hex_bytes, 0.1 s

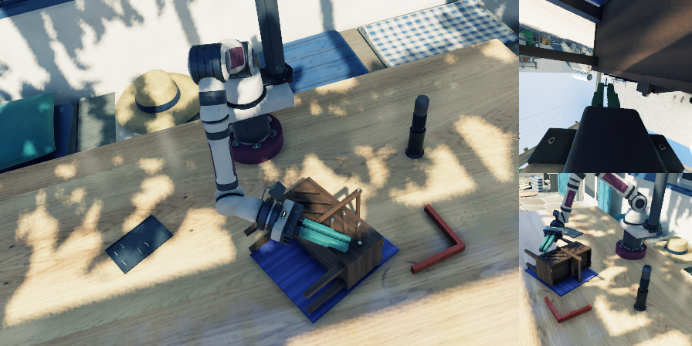R 52 800 508, 90 23 -36, 37 3 93, 6. Camera 947, -11 74 66, 99 14 0

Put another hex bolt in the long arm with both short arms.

80D800803800800800FFF
